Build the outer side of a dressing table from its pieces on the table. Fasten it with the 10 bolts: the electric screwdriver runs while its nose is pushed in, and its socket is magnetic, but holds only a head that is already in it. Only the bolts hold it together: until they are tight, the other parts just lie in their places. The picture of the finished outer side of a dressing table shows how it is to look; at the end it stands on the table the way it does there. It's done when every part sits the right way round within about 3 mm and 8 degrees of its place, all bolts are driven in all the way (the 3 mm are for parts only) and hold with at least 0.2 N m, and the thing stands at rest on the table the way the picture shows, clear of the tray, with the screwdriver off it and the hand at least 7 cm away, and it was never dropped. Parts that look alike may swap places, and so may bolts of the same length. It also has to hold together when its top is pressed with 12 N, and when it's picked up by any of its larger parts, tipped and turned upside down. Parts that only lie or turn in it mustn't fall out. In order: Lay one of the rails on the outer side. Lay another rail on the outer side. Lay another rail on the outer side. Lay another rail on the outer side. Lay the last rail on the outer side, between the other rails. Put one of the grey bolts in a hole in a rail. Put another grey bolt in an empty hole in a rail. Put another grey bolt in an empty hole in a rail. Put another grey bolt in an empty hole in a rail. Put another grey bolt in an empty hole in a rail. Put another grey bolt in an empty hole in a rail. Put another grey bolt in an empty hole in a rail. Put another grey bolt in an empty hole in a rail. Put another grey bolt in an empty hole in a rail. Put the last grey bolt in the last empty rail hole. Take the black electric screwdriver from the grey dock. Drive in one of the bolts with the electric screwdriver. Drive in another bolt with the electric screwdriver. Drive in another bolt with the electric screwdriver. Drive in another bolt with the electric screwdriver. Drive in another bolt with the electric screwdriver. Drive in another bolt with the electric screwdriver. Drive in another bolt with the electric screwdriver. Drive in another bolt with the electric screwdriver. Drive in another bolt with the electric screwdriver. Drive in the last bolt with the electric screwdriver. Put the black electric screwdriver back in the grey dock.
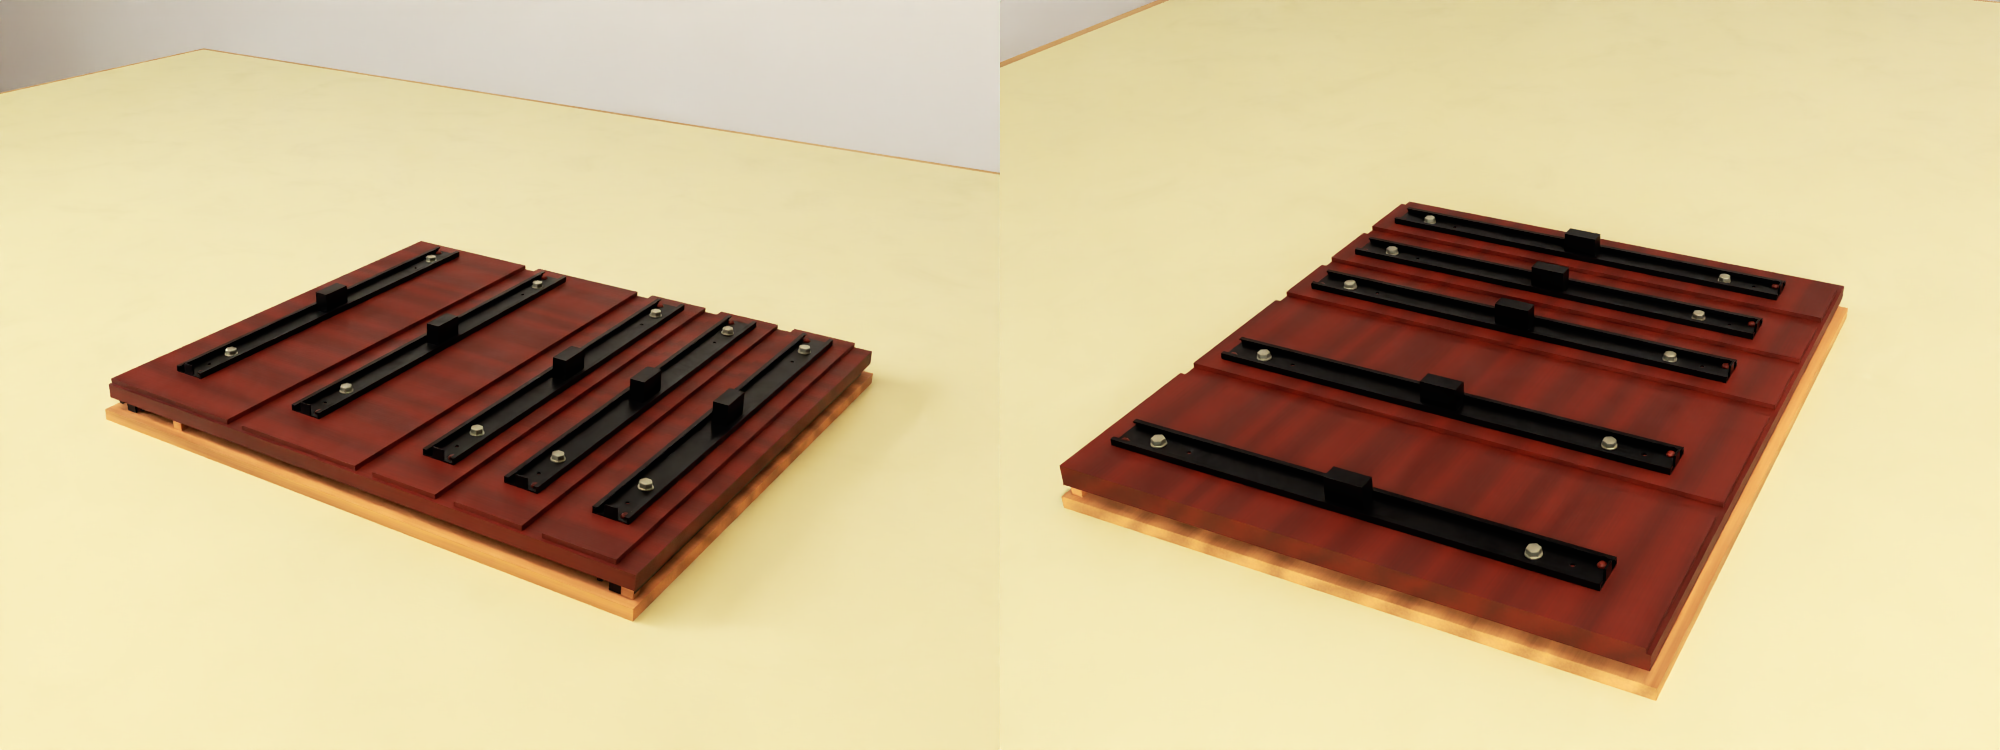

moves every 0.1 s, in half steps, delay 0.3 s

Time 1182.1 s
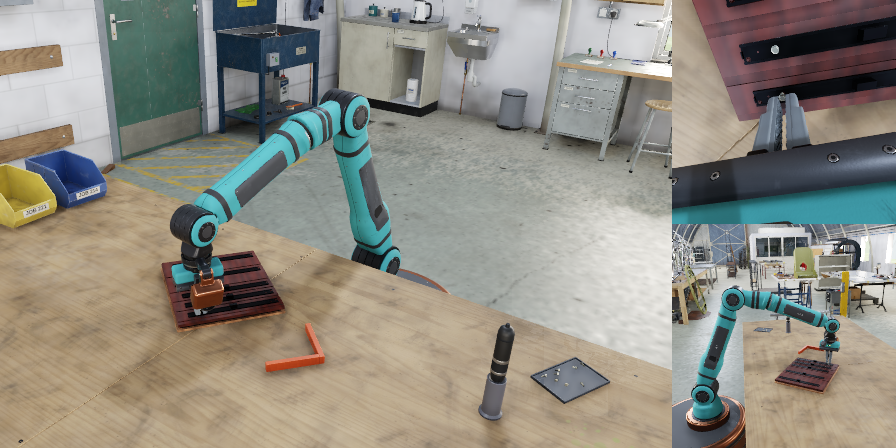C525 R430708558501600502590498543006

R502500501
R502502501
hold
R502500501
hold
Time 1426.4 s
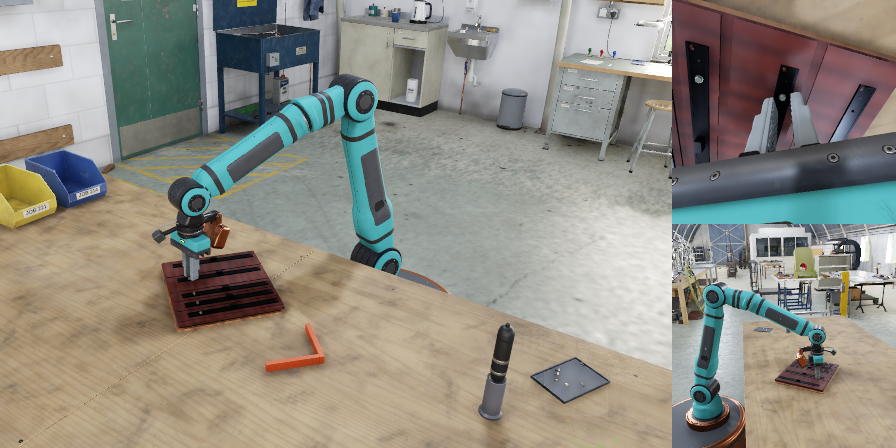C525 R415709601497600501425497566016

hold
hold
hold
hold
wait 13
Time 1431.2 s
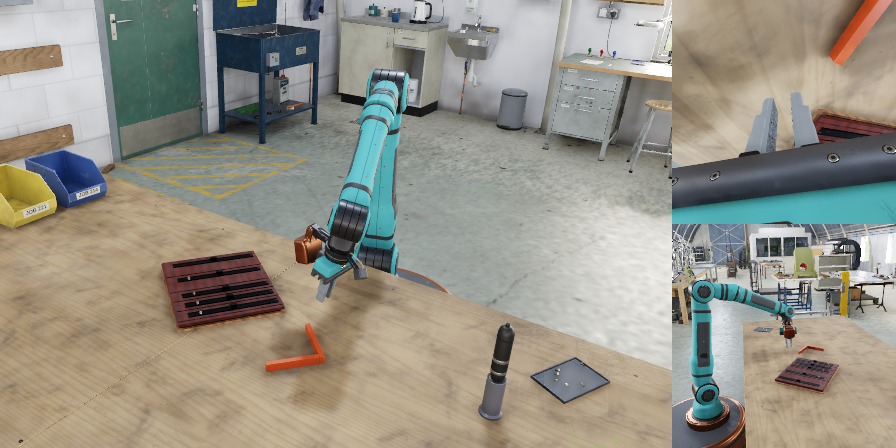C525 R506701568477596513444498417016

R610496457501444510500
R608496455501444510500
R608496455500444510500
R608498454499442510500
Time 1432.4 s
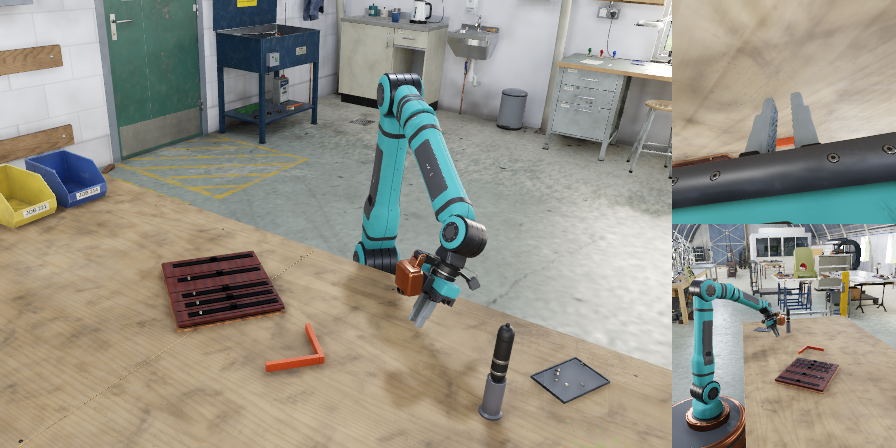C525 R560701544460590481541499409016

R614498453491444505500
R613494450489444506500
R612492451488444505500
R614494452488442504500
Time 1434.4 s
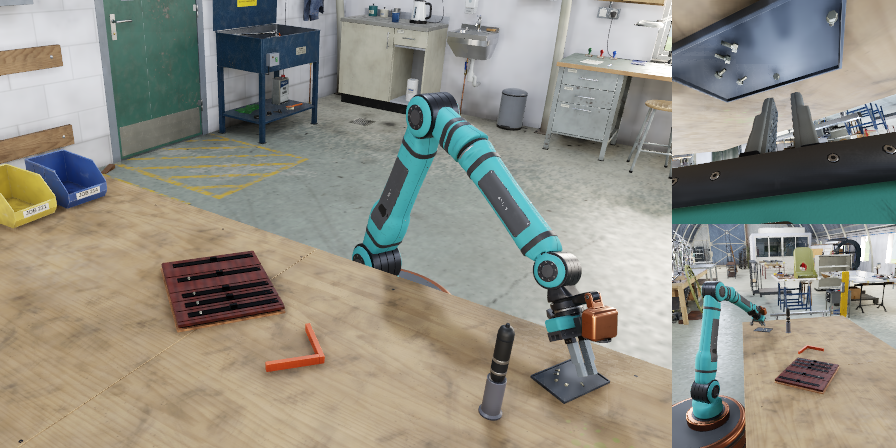C525 R648708510523574437594500535016

R499500502
hold
hold
hold
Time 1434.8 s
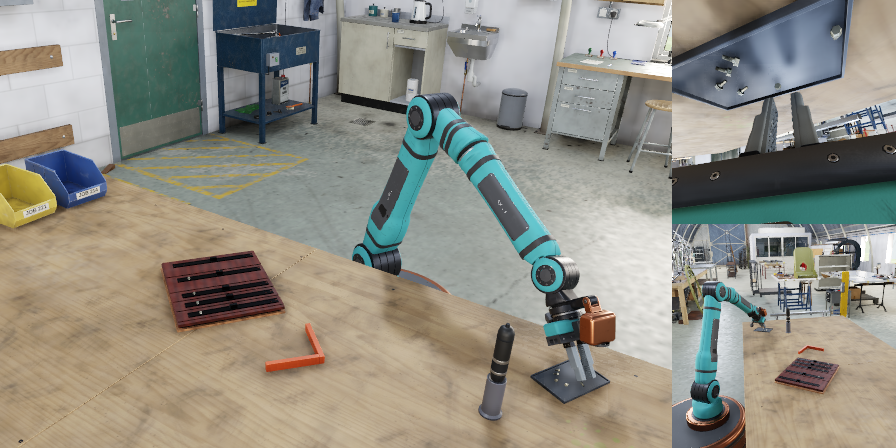C525 R648710510524574437594499535016

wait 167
R499498502498500499503
R497502503494502498500
R496508505492502497497
R496514505492502497500
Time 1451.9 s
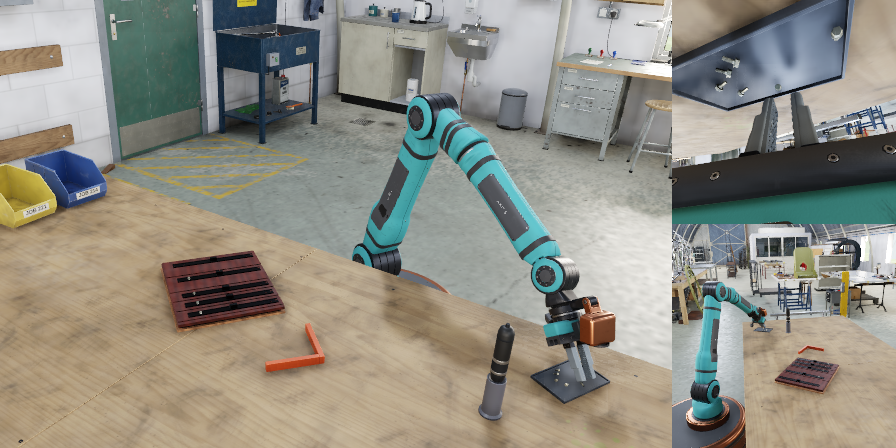C525 R648710510524574437594499535017

R498514506
R499510504
hold
hold
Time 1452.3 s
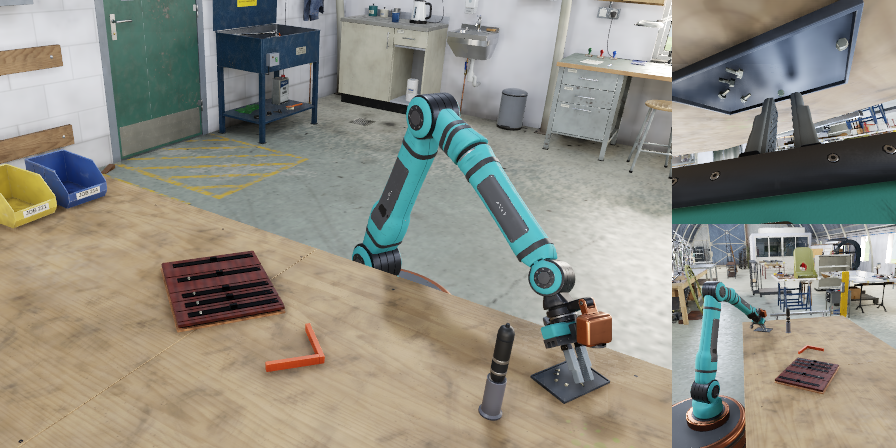C525 R647712510524571434594499534017

R499498502500500500503
R499498502500500500497
R499498502500500500497
R499498502500500500497
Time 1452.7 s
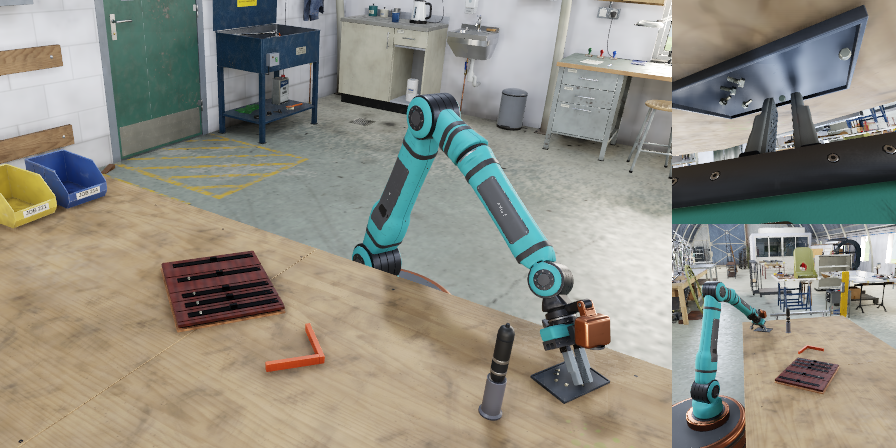C525 R647713510524571434594499533016

hold
R499498502500500500497
hold
hold
R501498503500500500497
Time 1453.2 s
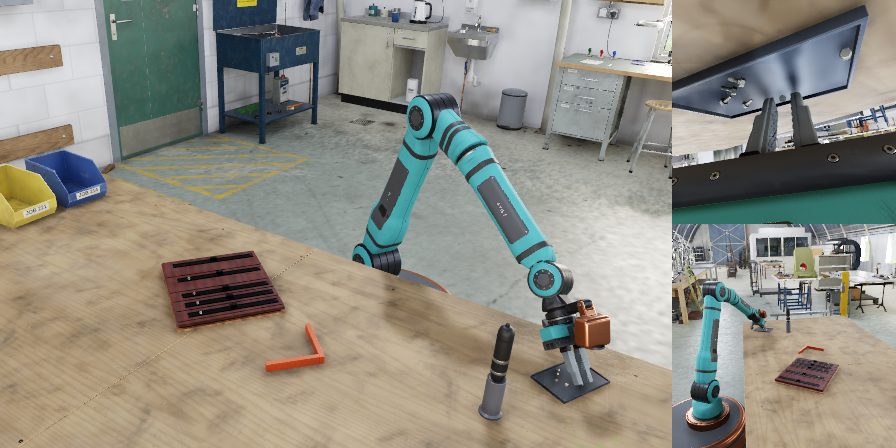C525 R647713510524571434594500533016

hold
R501498503500500500497
hold
hold
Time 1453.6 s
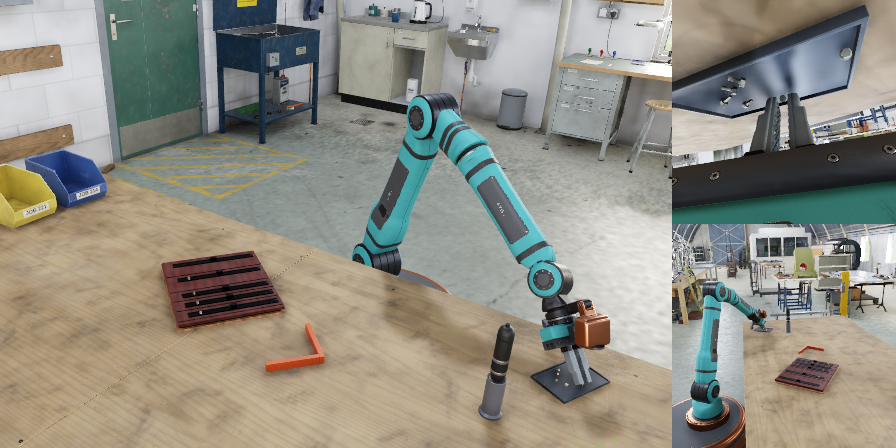C525 R647713510524571434594500533010

hold
hold
hold
hold
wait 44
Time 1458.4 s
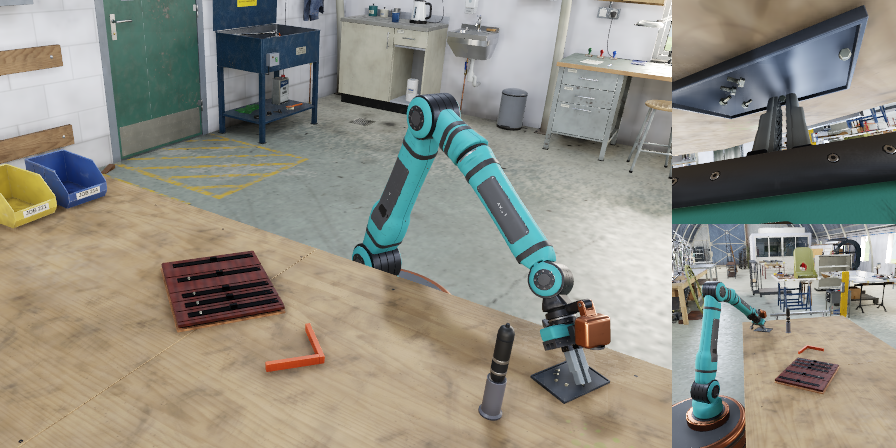C525 R647713510524571434594500533007

hold
R501494503500504500500
R503484503504512501500
R506478506510528501500
R508478513520550502500
R510484517526568503500
R512490521532580503500
R514494525532584499500
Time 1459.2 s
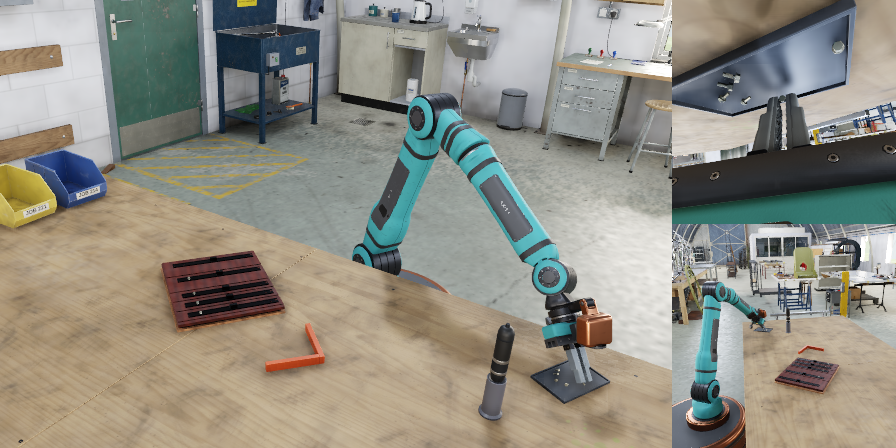C525 R648711511519573434596500527007

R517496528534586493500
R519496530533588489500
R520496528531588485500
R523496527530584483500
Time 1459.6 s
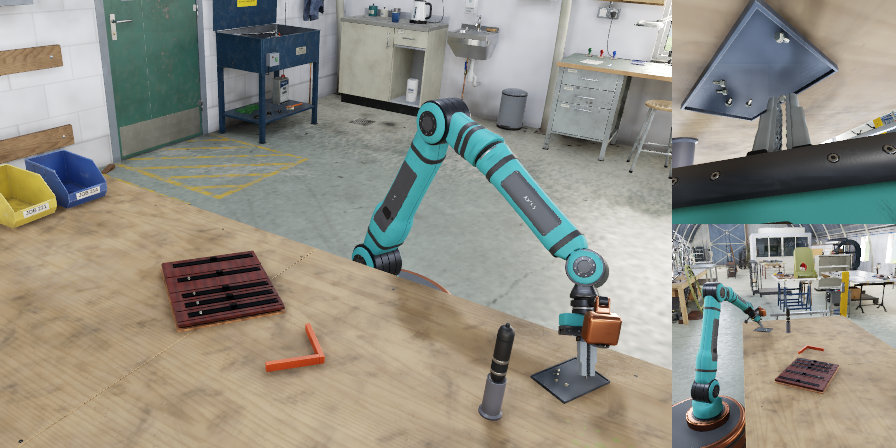C525 R650709513492583444599499485007

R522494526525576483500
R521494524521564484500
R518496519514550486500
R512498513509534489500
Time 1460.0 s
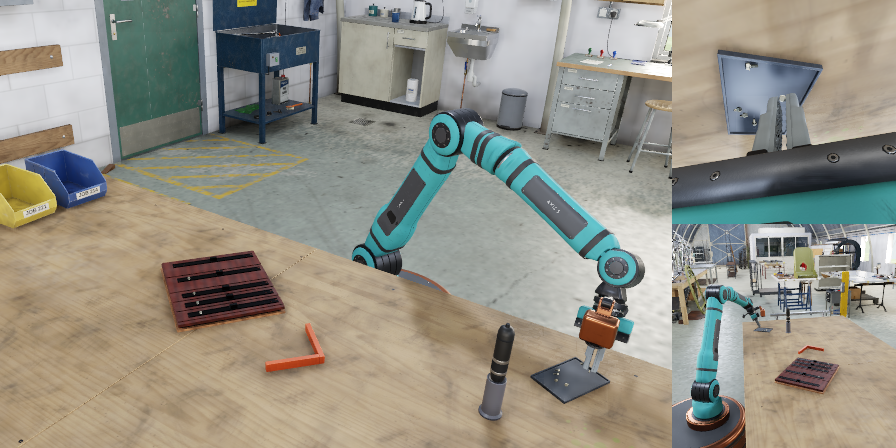C525 R653709518477592468579499439007

R508498509506522492500
R506500506503514495500
hold
R501500503
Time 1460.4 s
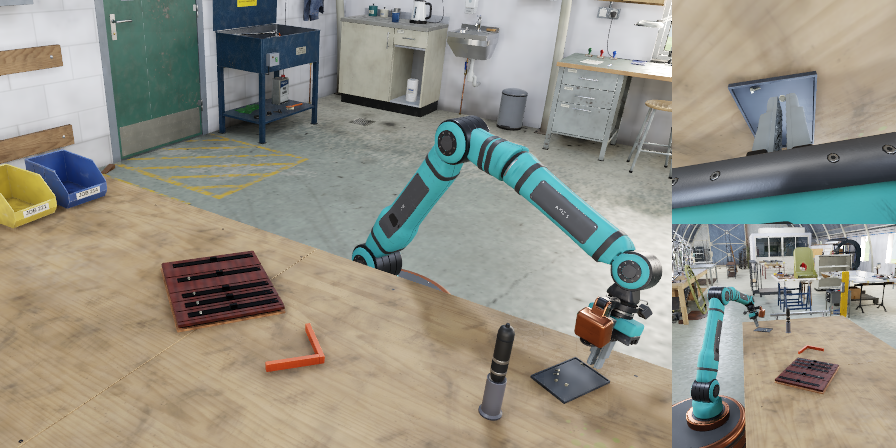C525 R656709521476596483557500418007

R499498502
hold
hold
hold
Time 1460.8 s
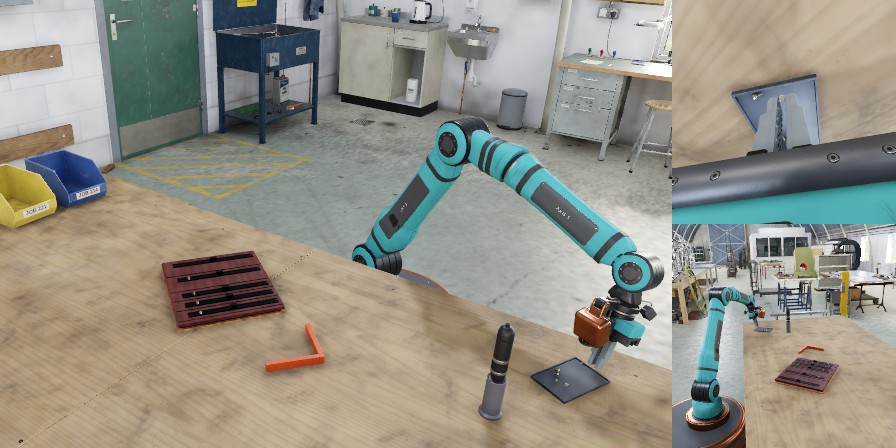C525 R657709522478597487550500413007

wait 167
R499498502
R500504500503500495500
R503510499506502490500
R501514498
R500512500
R498508503501500498500
R498506503
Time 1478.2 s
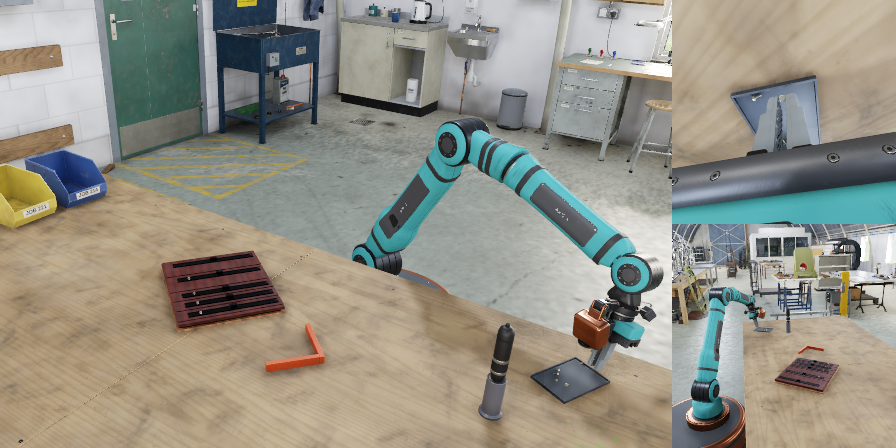C525 R657710522480597489550500413007

hold
hold
hold
R501498503500500500504
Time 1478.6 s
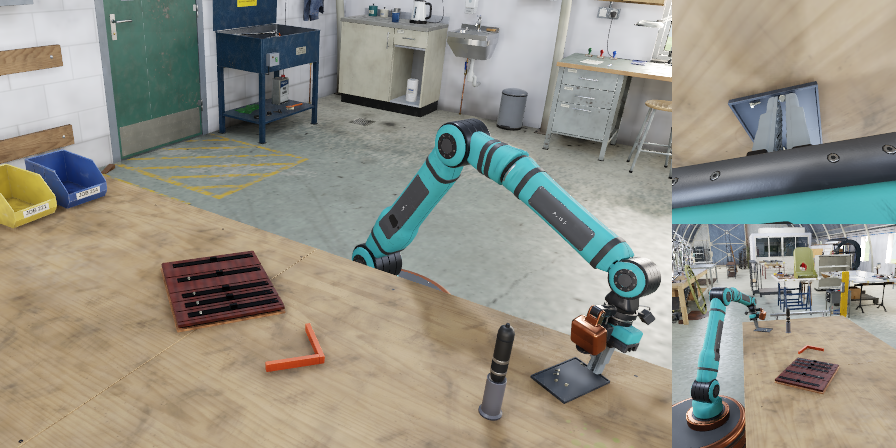C525 R657712521482598490549500413007

hold
hold
R499496502497500505500
R499496502493500512500
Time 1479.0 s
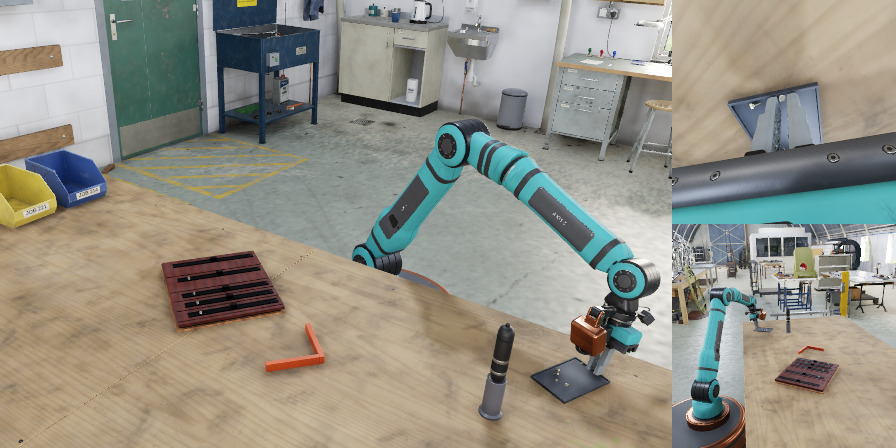C525 R657713521482598491549500413011

R501494503487500523500
R502494504483500530505
R502494504480500535500
R500494504478500538497
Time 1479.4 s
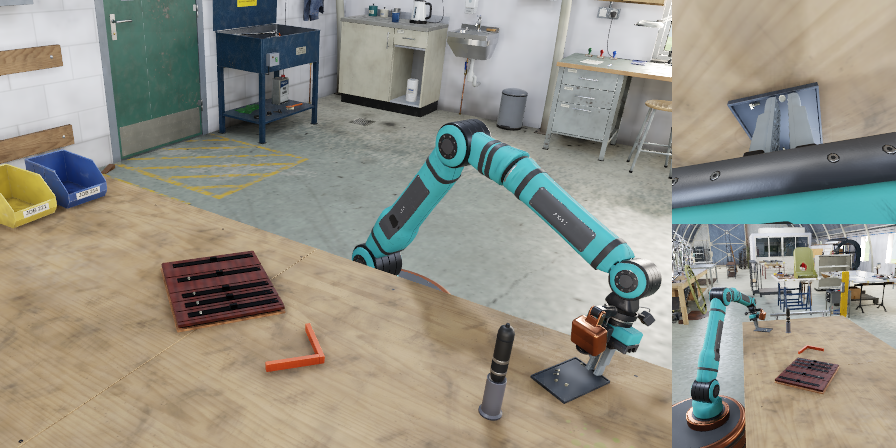C525 R657713521480597489549501413011

R502492504477500537500
R503492504477500537500
R504492505479500534500
R503492504483502530500
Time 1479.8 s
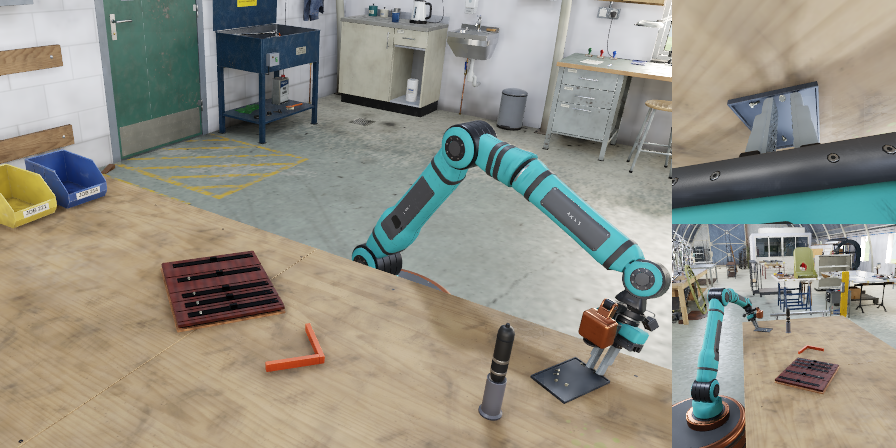C525 R657712521462590479549501413013

R503492504487502523500
R501494503491500516500
R501496503494500510500
R501496503496500507500
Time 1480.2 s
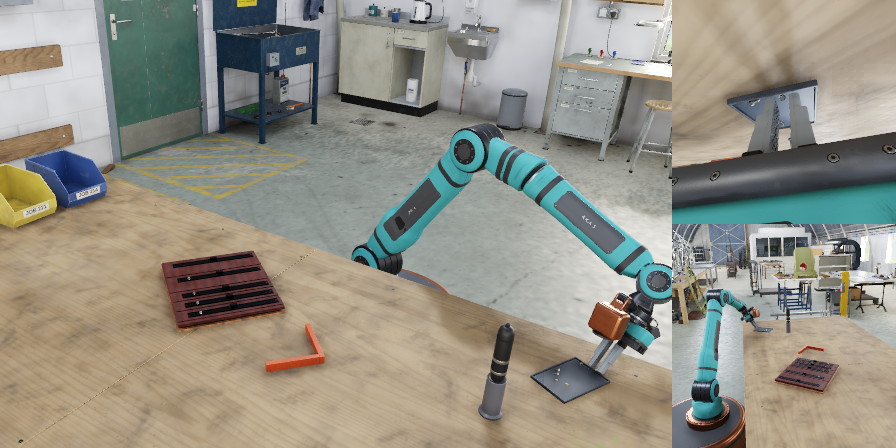C525 R658711522445578469549500413013

hold
R501496503498500503500
hold
hold
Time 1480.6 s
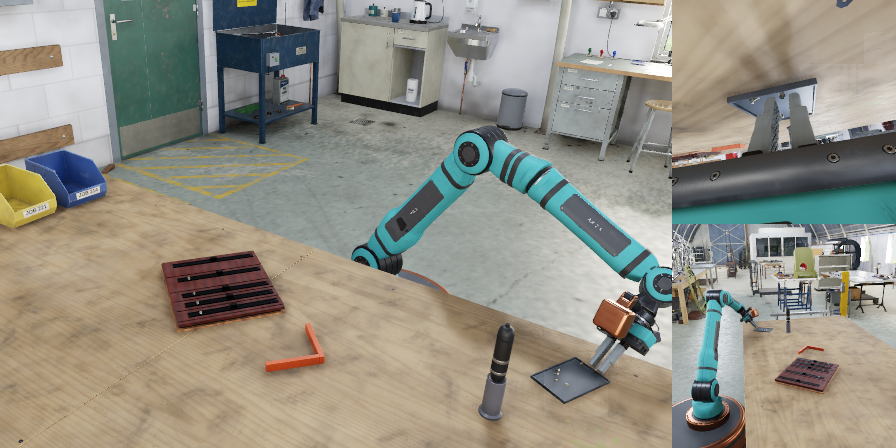C525 R658711522439572466549500413013

hold
hold
hold
hold
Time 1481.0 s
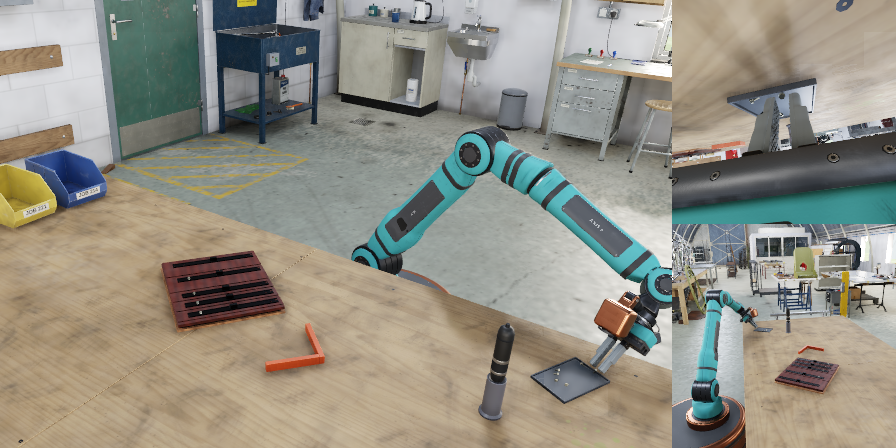C525 R658711522438570465549500413013

hold
hold
hold
hold
hold
hold
hold
hold
hold
hold
hold
hold
hold
hold
R498496503
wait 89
R499498502500498500500
R497500501500494500503
R495502502
R495502501500494500497
hold
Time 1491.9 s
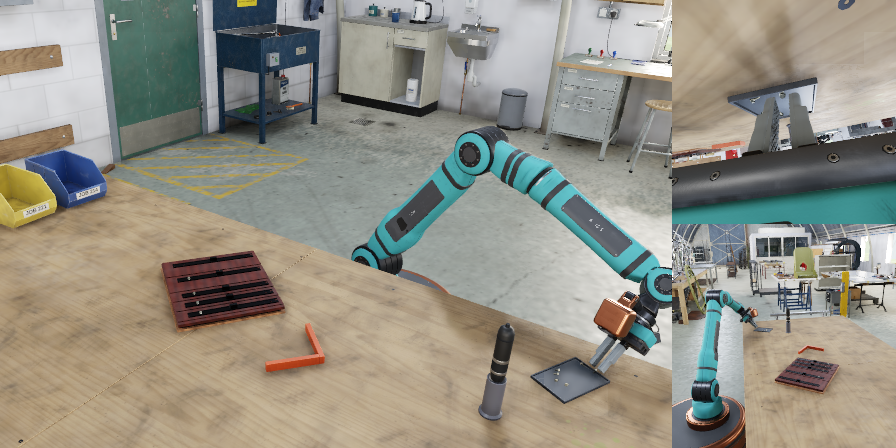C525 R658711522438570465549500413013

hold
hold
hold
R499496502
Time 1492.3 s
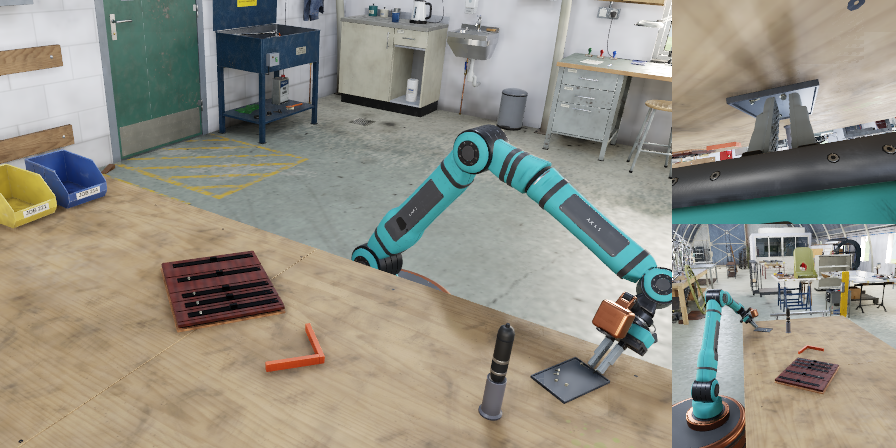C525 R657711522439570463552500414013

R498496499498500499503
hold
R497498501500500500497
hold
R499498502500500500497
R501496503
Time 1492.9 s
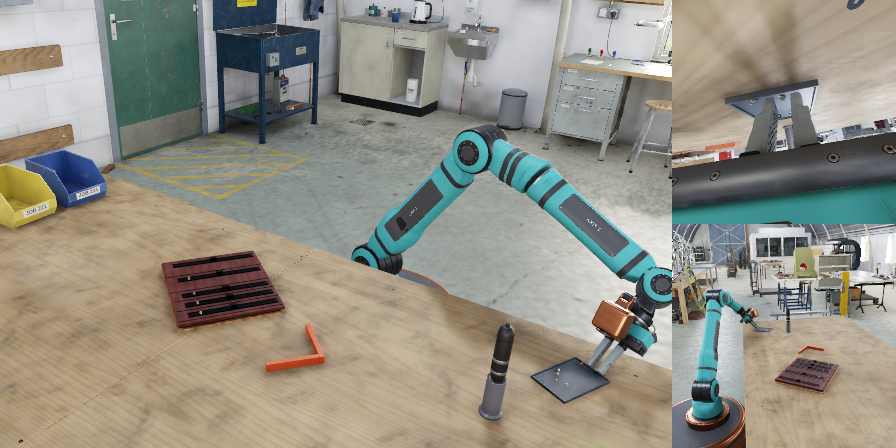C525 R657712522439571463552500415016

R501496503500500500497
hold
hold
hold
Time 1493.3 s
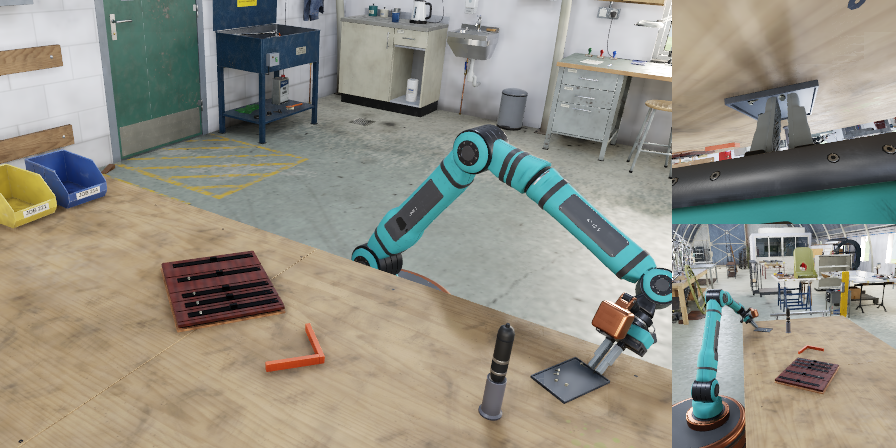C525 R657712521439571463552500415010

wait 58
R499494502
R499474502
R496452502
R477430512499498497500
R450426521500494496500
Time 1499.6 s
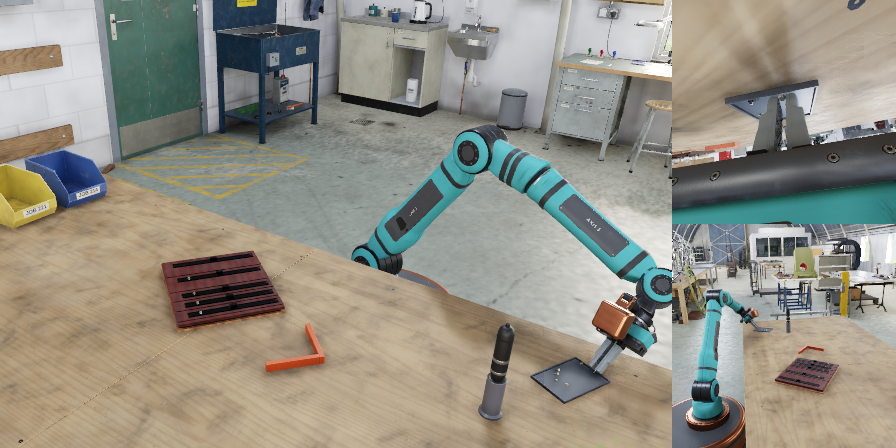C525 R657711521439571463552500415007

R418438534504490493500
R395460543505486492500
R384480551507486493500
R379492554506484492500
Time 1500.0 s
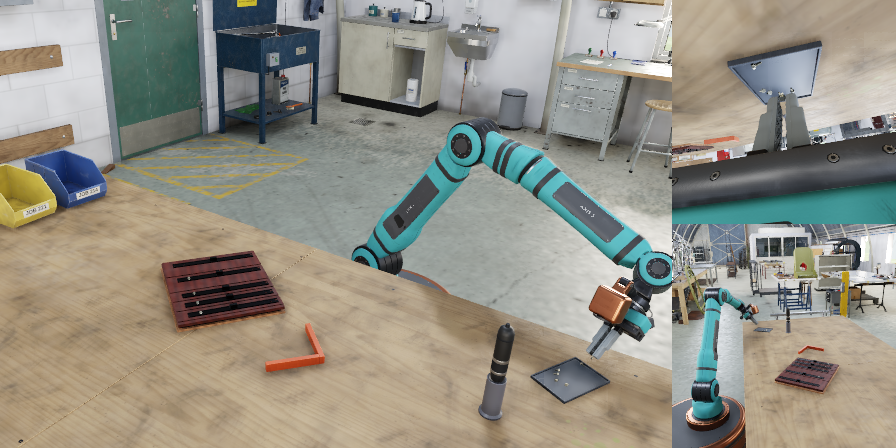C525 R654703523441571463553500415007

R377496552506484492500
R373498550506484492500
R372498547509484492500
R375498547509484492500
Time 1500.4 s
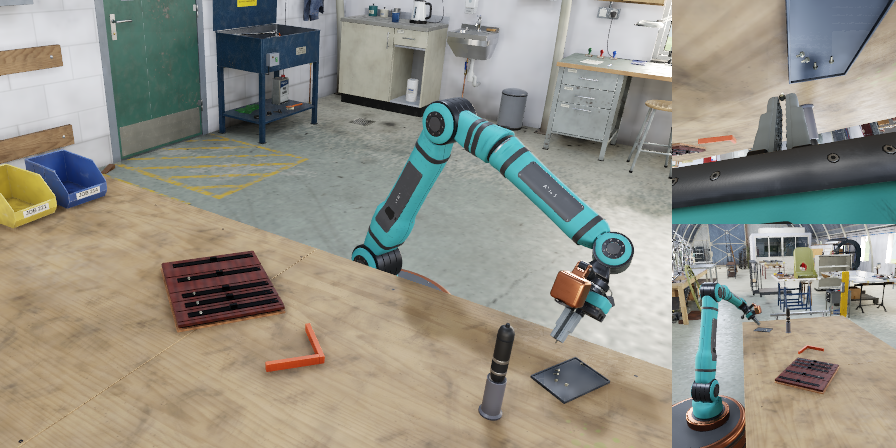C525 R633698531448576460561500421007

R377498547509484492500
R376498550507484493500
R375498549507484493500
R374498549507484493500
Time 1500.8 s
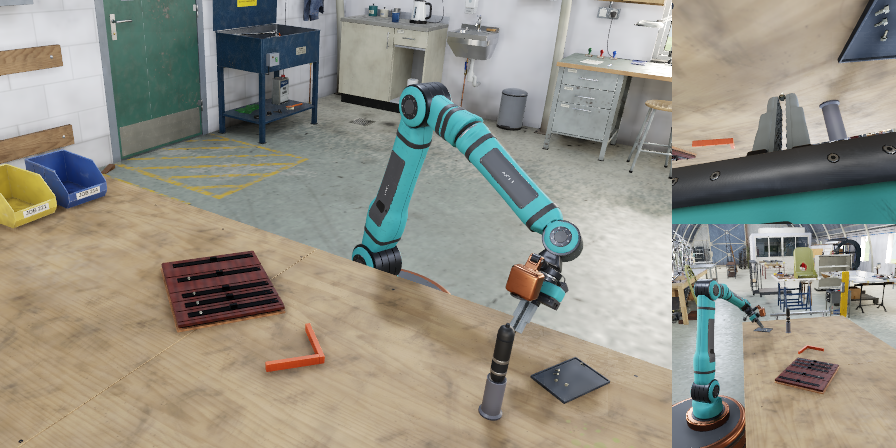C525 R612699539456580460568501427007

R373498549509486495500
R373496547509486495500
R373496549509484495500
R372498549508484494500
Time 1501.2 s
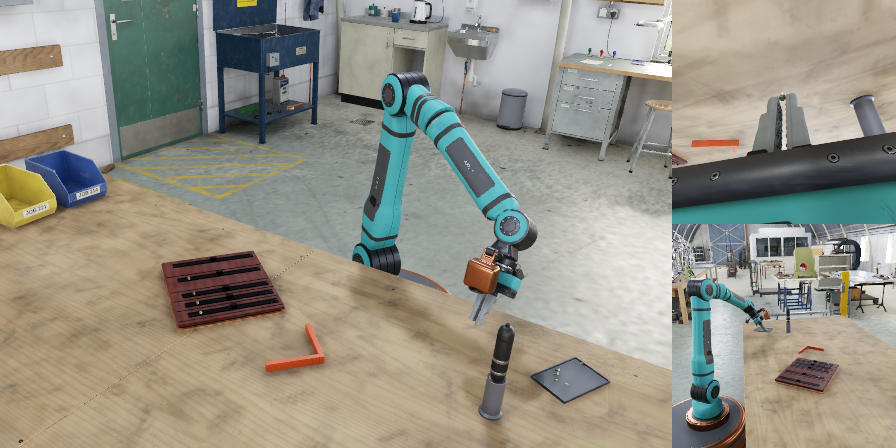C525 R590699547464584460575501434007

R372498547508484494500
R373498544509486496500
R375496545509484496500
R379494546509484496500
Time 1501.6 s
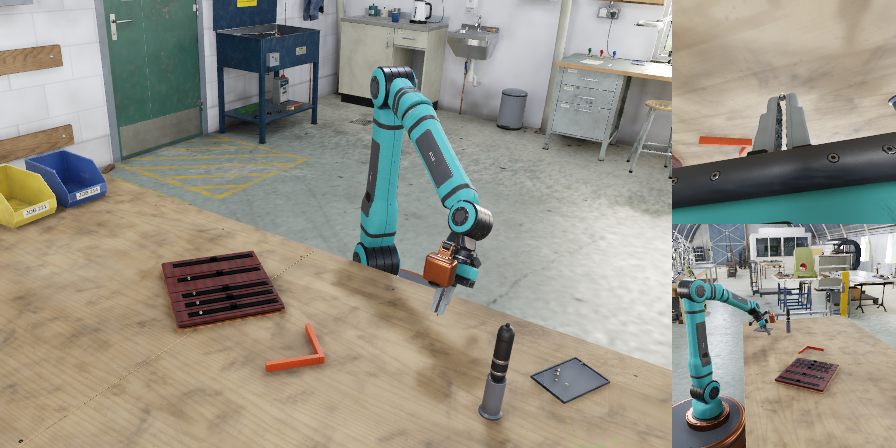C525 R569699555471588462581501441007

R378496550509484496500
R376496549510484497500
R372500550510486497500
R368500550510486497500
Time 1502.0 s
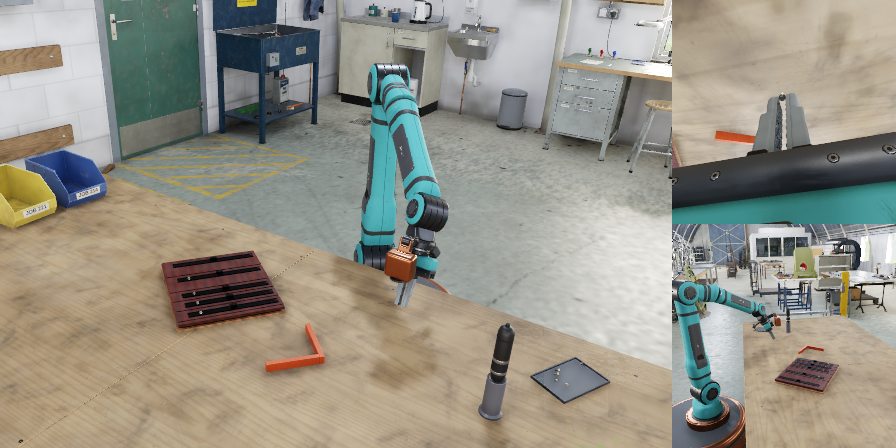C525 R548699562478591465586501449007

R366498550510484497500
R366498549512484497500
R368498548512484497500
R371498549512484497500
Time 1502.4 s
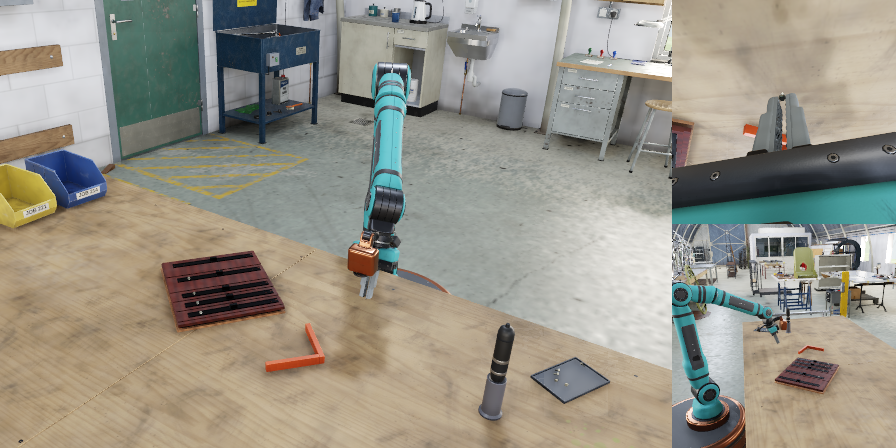C525 R527700570484593468591501458007

R371496548510484498500
R370494547510484498500
R373496549511486501500
R376498553513486500500
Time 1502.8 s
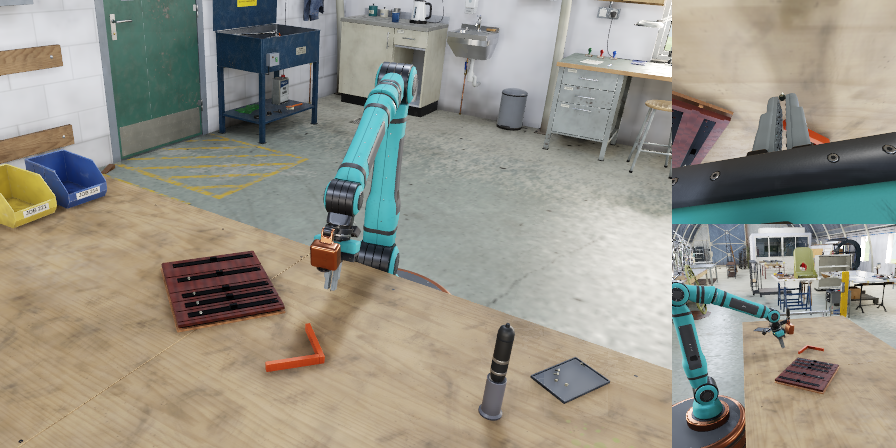C525 R505700579491596473594500467007

R376498554513484501500
R374498549512484499500
R373500546512484499500
R372500545512484500500
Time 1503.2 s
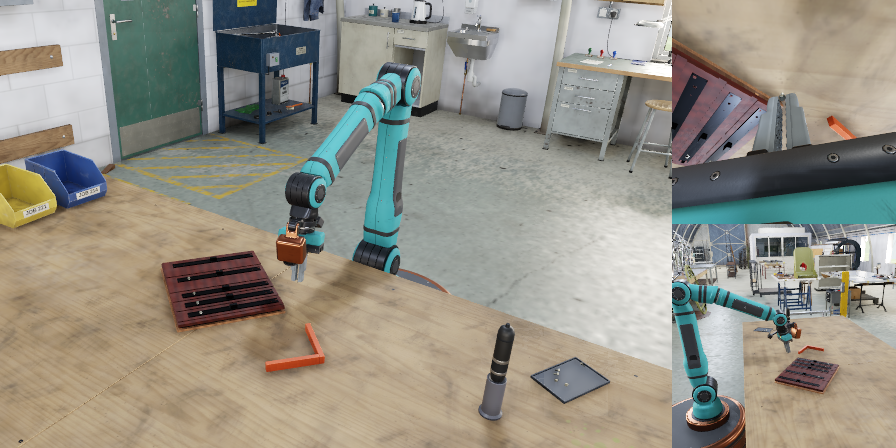C525 R484699587494597477597500476007

R374500547512484500500
R374496550512484500500
R376498554514484502500
R373498556514484502500
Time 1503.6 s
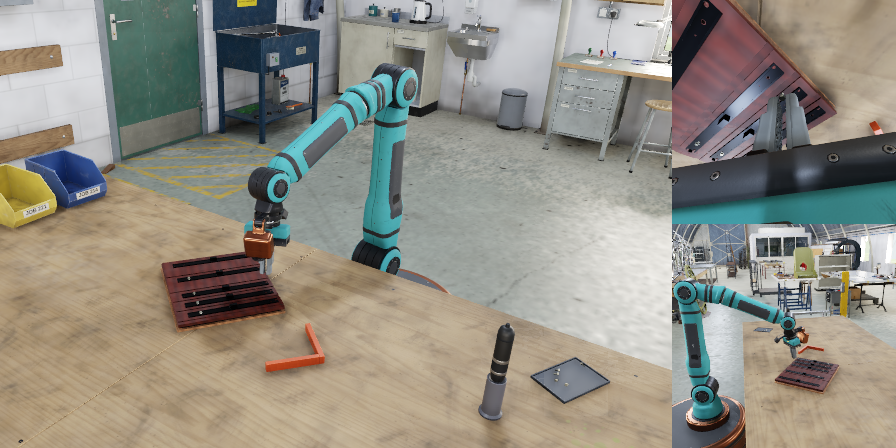C525 R463699594498598483599499486007

R372500553514484503500
R371502549512484501500
R368506548512484502500
R368508549512486502500
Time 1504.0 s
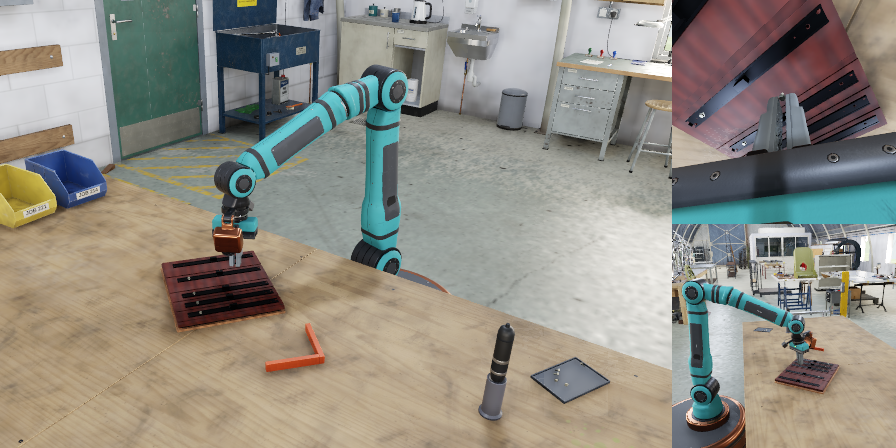C525 R444699602500599488600500494007

R377508546512486502500
R392510540512488502500
R422516530510490503500
R452524518
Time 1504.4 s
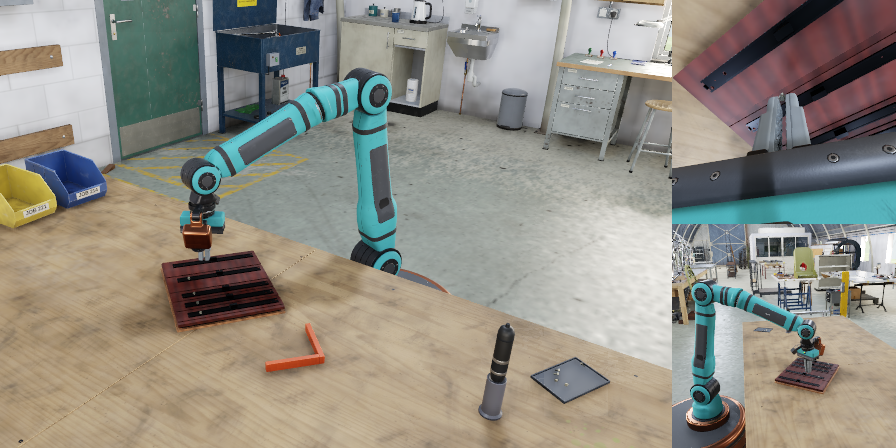C525 R419700611500600495600500505007

R481524510
R494520503
R500512500
hold
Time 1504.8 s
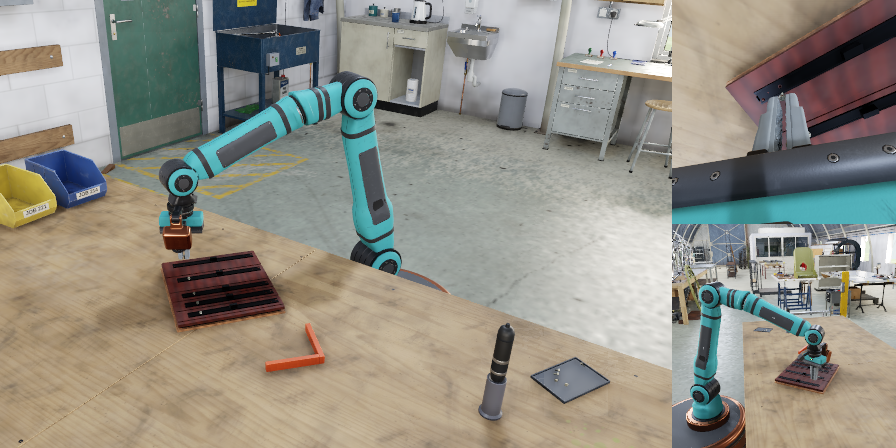C525 R406704616500600500600500510007

hold
hold
hold
hold
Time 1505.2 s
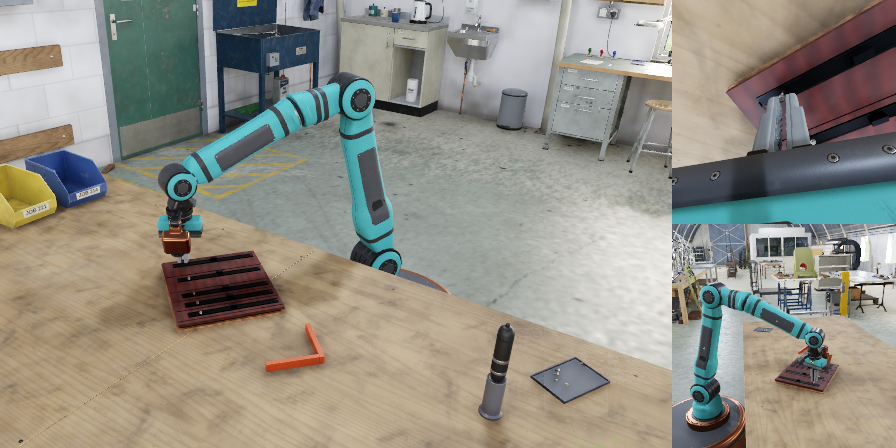C525 R406706617500600500600500510007

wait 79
R504500500
R504502498498500498500
R504504498
R502504500
R502504500
R502504500
hold
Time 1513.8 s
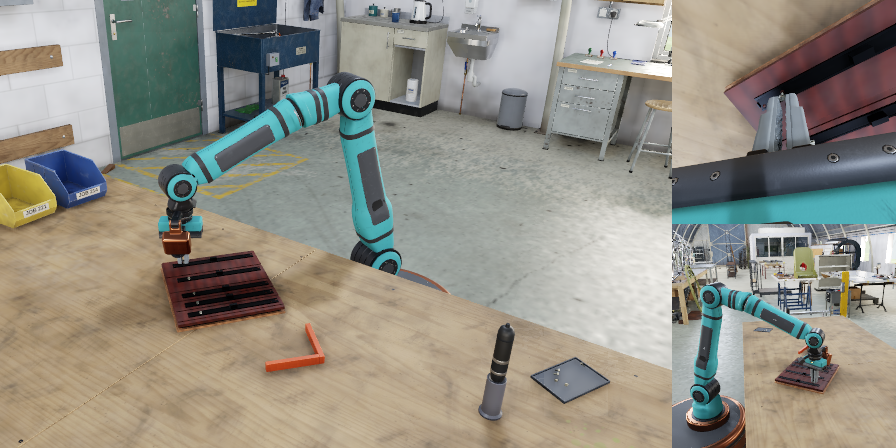C525 R406707616501600499600499510007

hold
hold
R502498500
hold
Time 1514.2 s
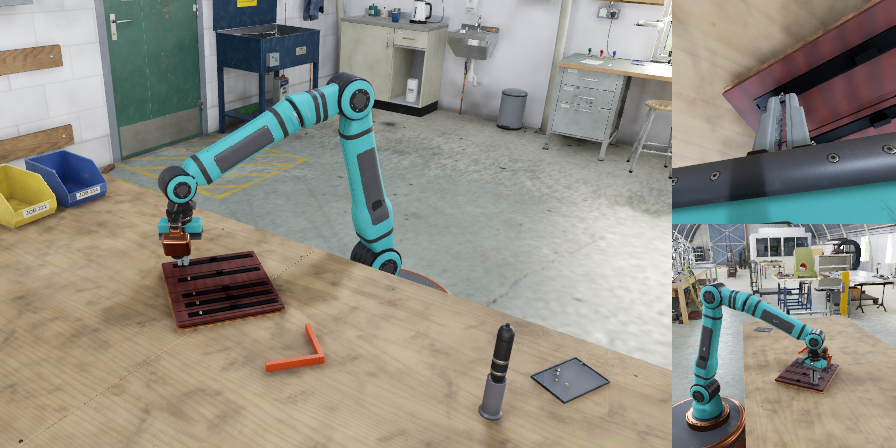C525 R406708616501600499600499510007

hold
R502498500
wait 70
R502500500
hold
R504502500
hold
R504500500
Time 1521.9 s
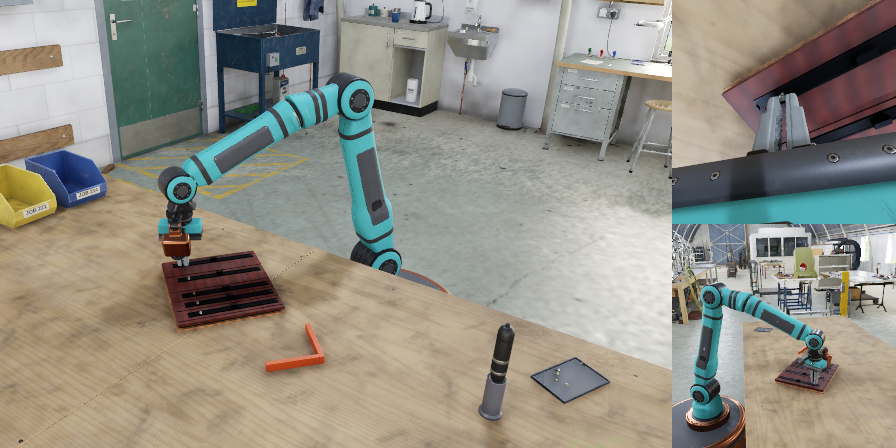C525 R406708616501600499600499510007

R502500500500494500500
R504500500500480500500
R506500501502458500500
R508500501502430500500
